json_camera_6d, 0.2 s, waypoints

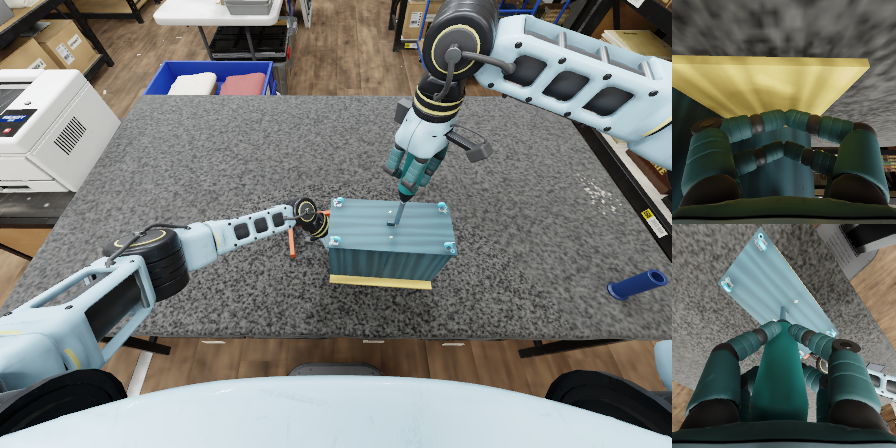R 129 -81 469, -1 52 85, -71 60 -37, 6, tips 22 -10 128, 19 12 129, -19 5 127, -19 -8 128. L 59 68 756, 67 43 61, 6 -85 53, 0, tips 19 7 108, 19 -5 107, -19 -6 108, -19 6 108. Base. Head 0 58. Camera 1460, 0 -53 -85
{"right": {"position": [0.129, -0.081, 0.469], "rotation": [0.704, 0.608, -0.368, -0.710, 0.597, -0.372], "gripper": 0.006, "thumb": [0.022, -0.010, 0.128], "index": [0.019, 0.012, 0.129], "middle": [-0.019, 0.005, 0.127], "ring": [-0.019, -0.008, 0.128]}, "left": {"position": [0.059, 0.068, 0.756], "rotation": [-0.743, 0.315, 0.591, 0.061, -0.847, 0.528], "gripper": 0.000, "thumb": [0.019, 0.007, 0.108], "index": [0.019, -0.005, 0.107], "middle": [-0.019, -0.006, 0.108], "ring": [-0.019, 0.006, 0.108]}, "base": [0.000, 0.000, 0.000], "head": [0.001, 1.013]}

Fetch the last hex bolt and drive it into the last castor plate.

{"right": {"position": [0.129, -0.081, 0.472], "rotation": [0.704, 0.612, -0.361, -0.710, 0.598, -0.372], "gripper": 0.000, "thumb": [0.019, 0.010, 0.117], "index": [0.019, -0.021, 0.107], "middle": [-0.019, -0.020, 0.109], "ring": [-0.019, 0.021, 0.108]}, "left": {"position": [0.059, 0.067, 0.757], "rotation": [-0.742, 0.315, 0.591, 0.061, -0.847, 0.529], "gripper": 0.000, "thumb": [0.019, 0.004, 0.106], "index": [0.019, -0.001, 0.105], "middle": [-0.019, -0.001, 0.105], "ring": [-0.019, 0.001, 0.105]}, "base": [0.000, 0.000, 0.000], "head": [0.000, 1.013]}
